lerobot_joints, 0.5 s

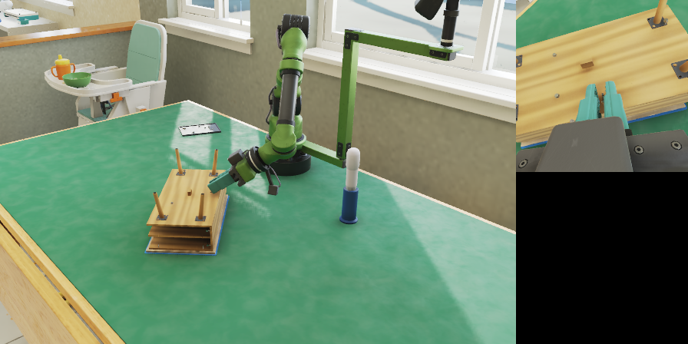R joints -53 31 -9 117 -82 70 123, 378 130 98, 54 -61 -58, -76 -65 -1, 11. Camera 1105 1139 717, -59 -68 -42, -76 66 0
{"j1.pos": -53.2, "j2.pos": 30.5, "j3.pos": -9.3, "j4.pos": 117.0, "j5.pos": -82.2, "j6.pos": 69.9, "j7.pos": 122.5, "grip.pos": 12}

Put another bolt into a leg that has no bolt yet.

{"j1.pos": -53.3, "j2.pos": 39.6, "j3.pos": -2.7, "j4.pos": 118.8, "j5.pos": -104.3, "j6.pos": 89.1, "j7.pos": 131.2, "grip.pos": 12}
